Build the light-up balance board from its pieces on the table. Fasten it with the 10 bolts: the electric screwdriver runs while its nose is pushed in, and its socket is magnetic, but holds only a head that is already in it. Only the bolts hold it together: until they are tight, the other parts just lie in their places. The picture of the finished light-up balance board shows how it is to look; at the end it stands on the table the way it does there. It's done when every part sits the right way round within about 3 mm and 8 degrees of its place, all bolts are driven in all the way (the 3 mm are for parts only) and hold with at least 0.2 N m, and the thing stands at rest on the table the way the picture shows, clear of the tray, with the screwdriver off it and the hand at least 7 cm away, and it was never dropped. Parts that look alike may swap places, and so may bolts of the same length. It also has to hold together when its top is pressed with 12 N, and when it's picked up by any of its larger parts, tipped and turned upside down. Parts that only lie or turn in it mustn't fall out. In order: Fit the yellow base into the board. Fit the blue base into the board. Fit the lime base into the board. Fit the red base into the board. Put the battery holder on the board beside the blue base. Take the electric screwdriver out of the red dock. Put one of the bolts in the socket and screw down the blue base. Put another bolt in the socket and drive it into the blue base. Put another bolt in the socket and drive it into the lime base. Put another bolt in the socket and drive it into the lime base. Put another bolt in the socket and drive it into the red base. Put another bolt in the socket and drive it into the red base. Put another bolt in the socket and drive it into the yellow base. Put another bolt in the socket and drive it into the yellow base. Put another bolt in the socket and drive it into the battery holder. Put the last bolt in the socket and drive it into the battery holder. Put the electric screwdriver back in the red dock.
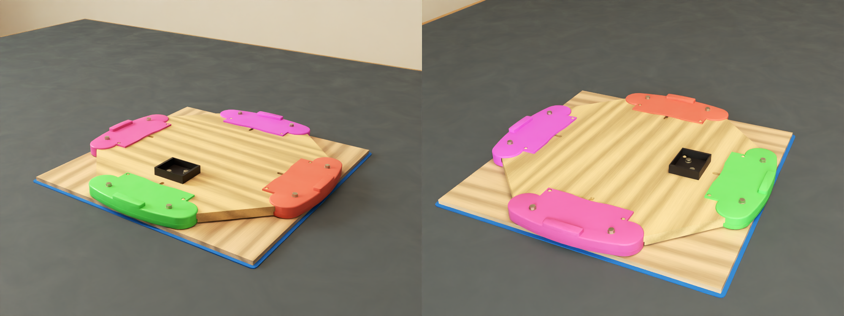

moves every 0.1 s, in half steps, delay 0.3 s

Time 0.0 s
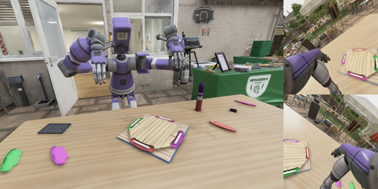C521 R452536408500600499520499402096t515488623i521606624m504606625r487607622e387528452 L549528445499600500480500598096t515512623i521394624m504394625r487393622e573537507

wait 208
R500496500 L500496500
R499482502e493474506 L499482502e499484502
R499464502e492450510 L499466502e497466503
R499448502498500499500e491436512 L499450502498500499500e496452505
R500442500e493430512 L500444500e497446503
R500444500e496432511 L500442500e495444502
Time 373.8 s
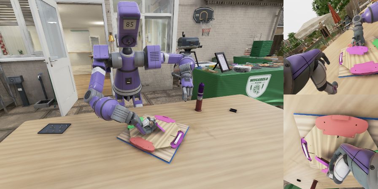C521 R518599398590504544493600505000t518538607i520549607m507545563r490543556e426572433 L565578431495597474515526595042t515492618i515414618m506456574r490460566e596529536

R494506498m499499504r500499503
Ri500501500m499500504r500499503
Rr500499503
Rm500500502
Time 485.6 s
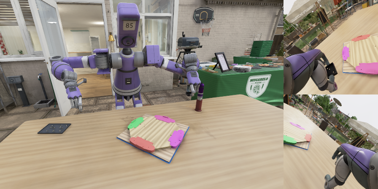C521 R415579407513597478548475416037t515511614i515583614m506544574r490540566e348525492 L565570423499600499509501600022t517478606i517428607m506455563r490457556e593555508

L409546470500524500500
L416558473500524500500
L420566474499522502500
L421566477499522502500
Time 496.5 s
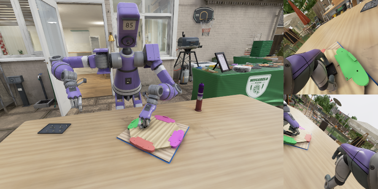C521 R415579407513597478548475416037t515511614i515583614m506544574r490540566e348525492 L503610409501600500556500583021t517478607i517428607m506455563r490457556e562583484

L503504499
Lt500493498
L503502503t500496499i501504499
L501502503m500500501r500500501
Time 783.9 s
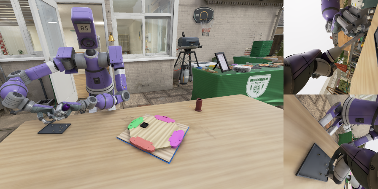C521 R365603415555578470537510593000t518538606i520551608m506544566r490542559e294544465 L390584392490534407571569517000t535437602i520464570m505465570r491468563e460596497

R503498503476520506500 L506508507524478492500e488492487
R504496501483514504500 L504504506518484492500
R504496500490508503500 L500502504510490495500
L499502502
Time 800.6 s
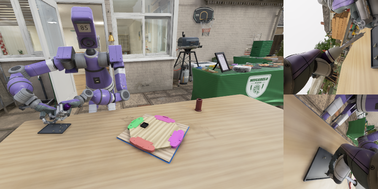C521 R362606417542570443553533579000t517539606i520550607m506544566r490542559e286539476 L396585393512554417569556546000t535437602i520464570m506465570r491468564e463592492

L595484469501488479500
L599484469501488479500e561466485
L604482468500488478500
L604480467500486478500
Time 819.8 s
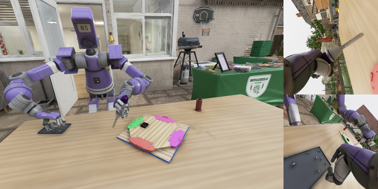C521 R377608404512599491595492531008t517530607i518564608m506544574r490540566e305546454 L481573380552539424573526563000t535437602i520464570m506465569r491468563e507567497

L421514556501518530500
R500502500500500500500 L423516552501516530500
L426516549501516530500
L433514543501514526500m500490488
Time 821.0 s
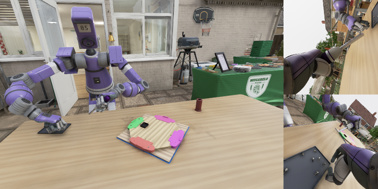C521 R379610403511599497597490524008t517530607i518564608m506544574r490540566e309548452 L447580402513553416568557546000t535437602i520464570m506465570r490468564e501582513

hold
hold
hold
Li502492488
hold
hold
Lr499488490
Lm500490487
hold
Li501492487
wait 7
Lm499490488
hold
hold
hold
hold
Lm500490488
hold
hold
hold
Lm501490488
hold
hold
hold
hold
hold
hold
Lr500488490
hold
hold
Lm500490488
hold
Lr499488490
Li501492486
hold
R498500506500504500500 Lr498489490
R496504511500508500500e484492509 Lm499490488
R494508517500512500500
R496512518500514500500
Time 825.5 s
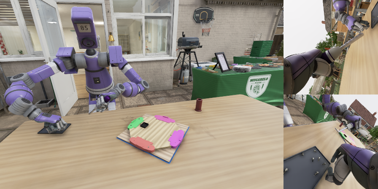C521 R379610403511599497597490523008t517530607i518564608m506544574r490540566e308548452 L447580402513553416568557546000t535437602i520464570m506465569r491468563e501582513

R497512514500510500500
R500510506
R499506502 Lm500490488
hold
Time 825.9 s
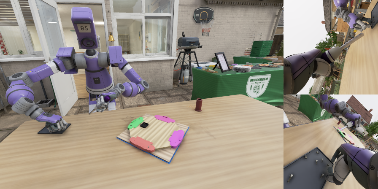C521 R378612406510599496598490515008t517530607i518564608m506544574r490540566e304547455 L447580402513553416568557546000t535437602i520464570m505465569r491468563e501582512

hold
R500500500
Lm501490488
hold
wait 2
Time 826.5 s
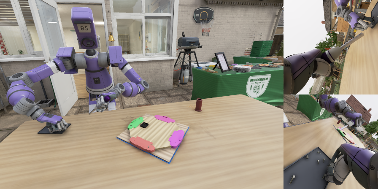C521 R378613406510599496598490515008t517530607i518564608m506544574r490540566e304547455 L447580402513553416568557546000t535437602i520464570m506465569r491468563e501582512

hold
Li502492487r500488491
R500502500
R500504500
R500506500
R500506500
R499504502
R499504504 Lm500490488
R499502504 Lr498488490
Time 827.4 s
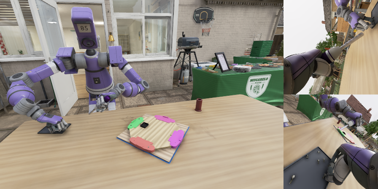C521 R378614406510599496598490515008t518530607i518564608m506544574r490540566e304548455 L447580402513553416568557546000t535437602i520464570m506465570r491468564e501582512

R498502506
hold
hold
Rt500499500
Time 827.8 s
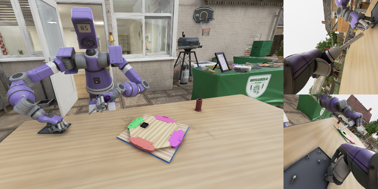C521 R378614407510599496598491515008t517531606i518564608m506544574r490540566e304548455 L447580402513553416568557546000t535437602i520464570m506465570r491468563e501582512

Li501492486m499490488
hold
Rt501499500e506544519
hold
hold
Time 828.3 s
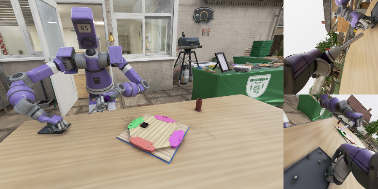C521 R378614407510599496598490515008t517531606i518564608m506544574r490540566e304548456 L447580402513553416568557546000t535437602i520464570m505465569r491468563e501582512

Rt500500501 Lm500490488
hold
hold
Rt500504500i501495500
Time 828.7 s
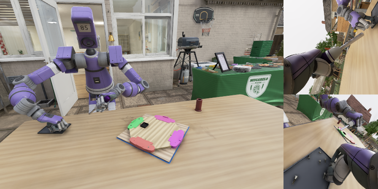C521 R378614407510599496598490515008t518530606i518563608m506544574r490540566e305553458 L447580402513553416568557546000t535437602i520464570m505465569r491468563e500582513

Rt500505500 Lm501490488r499488490
R500502500i501495500
Ri500495500
Ri500495500
Rt499501501i500495500
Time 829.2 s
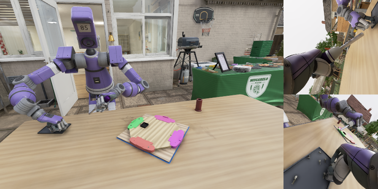C521 R378614407510599496598490515002t518534606i519559608m506544574r490540566e305553458 L447580402513553416568557546000t535437602i520464570m505465569r491468563e500582513

Rt500502501i501495500
Rt500503500
Rt500503500
Rt500504500
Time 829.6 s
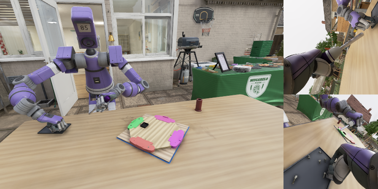C521 R378614407510599496598490515000t518536606i519554608m506544574r490540566e305553458 L447580402513553416568557546000t535437602i520464570m506465569r491468563e500582513

Rt500504500
Rt500501499i500497499 Lm500490488
Rt500501498i500496497m500500497r500500497
hold
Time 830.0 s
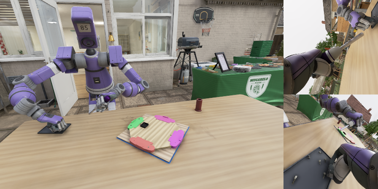C521 R378614407510599496598490515000t518539607i519552608m506544574r490540566e305553458 L447580402513553416568557546000t535437602i520464570m506465569r491468563e500582513

Rt500503498m500500497r500500497
Ri501496498m500500497r500500497 Li501492487
Rm500500497 Lr500488490
R500498500m500500497r500501498
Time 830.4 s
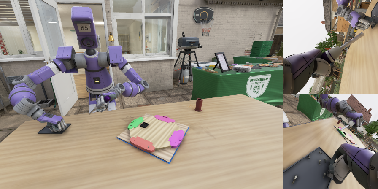C521 R378614407510599496598490515000t518538606i519551608m506544572r490540563e305553458 L447580402513553416568557546000t535437602i520464570m506465569r491468563e500582513

R499496502m500500497r500501498
R500494500
R500494500r500501499
Lr499488490
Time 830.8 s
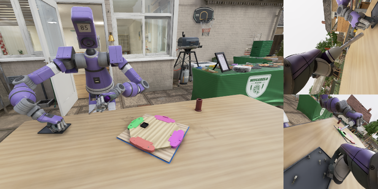C521 R378614407510599496598490515000t518538606i520551608m506544568r490541560e304553458 L447580402513553416568557546000t535437602i520464570m506465569r491468563e500582513

hold
hold
hold
Lm499490488r498488490
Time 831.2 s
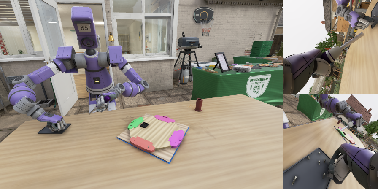C521 R378613407510599496598490515000t518538606i520551608m506544567r490542559e304553458 L447580402513553416568557546000t535437602i520464570m505465569r491468563e500582513

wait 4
Lm500490488
hold
R500498500
R500494500498500499500 Lm501490488
R497488503494494500500 L496498499
R491484507483482500500 L482498496
R482484513473472498500 L462498492
R478488518464464499500 L437498487502500501500
R473492520460458500500 L416498484
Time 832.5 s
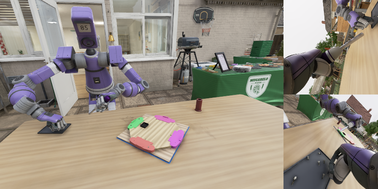C521 R377611408511599493598491518000t518538606i520551608m506544567r490542559e303552459 L446580402513553416568557546000t535437602i520464570m506465569r491468563e500582512

R473494522458454499500 L407498480r499488490
R471494521458454499500t501503499 L407498480503500499500e429522450
R473494520458454499500 L407498480i502492487
R473494520458454499500 L407498480502502501500
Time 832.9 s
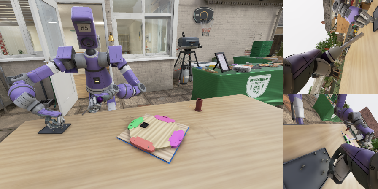C521 R373609410516594471589499545000t518538606i520551608m506544566r490542559e296550465 L432580399513553416568557547000t535437602i520464570m506465569r491468563e487588504

R474494518456456498500 L409498481
R474494518458458499500 L412500484
R478496513468466501500e480476525 L426512493m500490488
R485496507478476500500 L440520501
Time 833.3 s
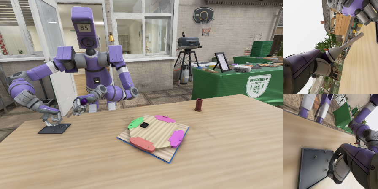C521 R368607414530582451570516570000t518538606i520551608m506544566r490542559e290546472 L413580394512554417569556547000t535437602i520464570m506465569r491468563e471592495

R493496502487488500500 L454526508
L466526511
R500500500500498500500 L477520511
L485512507
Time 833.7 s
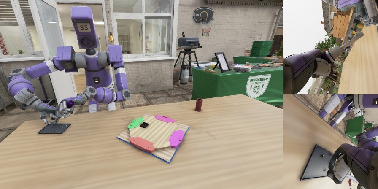C521 R364606416542570443554531578000t518538606i520551608m506544566r490542559e287543476 L398583393512554417569556547000t535437602i520464570m506465569r491468563e459594494

R500500500500500500500 L492508504
L497502503m499490488
hold
Lr500488491
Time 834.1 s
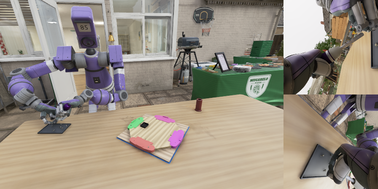C521 R364606416543570443552532579000t518538606i520551608m506544566r490542559e287543476 L394587394512554417569556546000t535437602i520464570m506465569r491468563e455595496

hold
hold
Li501492486
Lm500490488
L500498500502500501500r499488490
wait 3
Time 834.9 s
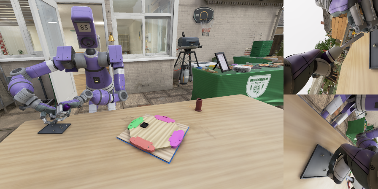C521 R364606416543570443553532579000t518538606i520551608m506544566r490542559e287543476 L394587394512554417569556546000t535437602i520464570m505465569r491468563e455595496

Lr498488491
hold
hold
Lm501490488
hold
hold
hold
hold
hold
Lr499489490
Li501492487m500490488
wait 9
Lm499490488
hold
hold
Lr500488491
hold
hold
Lm500490488
hold
hold
hold
Lr499489490
Lm501490488
hold
Li502492487
hold
R502498501
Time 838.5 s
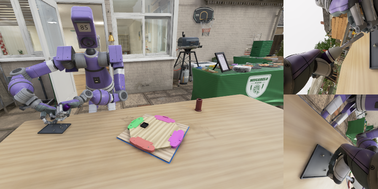C521 R364606416543570443553532579000t518538606i520551608m506544566r490542559e287543476 L394587394512554417569556546000t535437602i520464570m506465569r491468563e455595496

R504494500 Lr498488491
R507490498
R506488500
R506490500 Lm500490488
R504494500
R504496500
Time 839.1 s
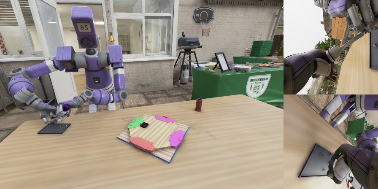C521 R365604415543570443553532579000t518538606i520551608m506544566r490542559e287543476 L394587394512554417569556546000t535437602i520464570m506465569r491468563e455595496

hold
R503498499 Lm499490488
R503498499 L499500502i501492487
R503498499
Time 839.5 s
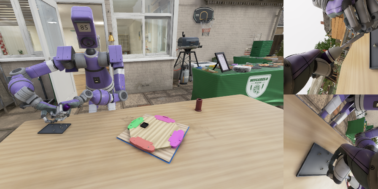C521 R366603415543570443553532579000t518538606i520551608m506544566r490542559e288543475 L394587394512554417569556546000t535437602i520464570m506465569r491468563e455595496

R503496499 Lr499489490
R503496499
R503496499
R504496500501502503500
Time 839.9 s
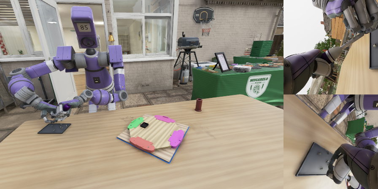C521 R366603415543570443553532579000t519538606i520551608m506544566r490542559e288543475 L394587394512554417568556547000t535437602i520464570m505465569r490468563e455595496

R504496500502502505500t499503498 Lm501490488
Lr500488490
R501498498501500503500
R501498498499502502500 L499500502503498499500
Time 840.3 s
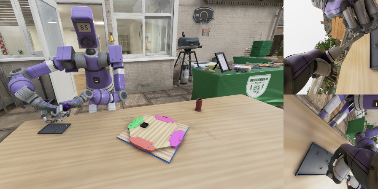C521 R366602415541571443553532578000t519538606i520551608m506544566r490542559e288543474 L394587394512555417568556547000t535437602i520464570m505465569r491468563e455595496

R503500499490512505500 L502504505512490496500
R504500501478520509500 L505506508522480493500e471500487
R503500503472524511500 L507506511527476491500r499488491
R504498501476522508500 L507506511527478491500e469492475
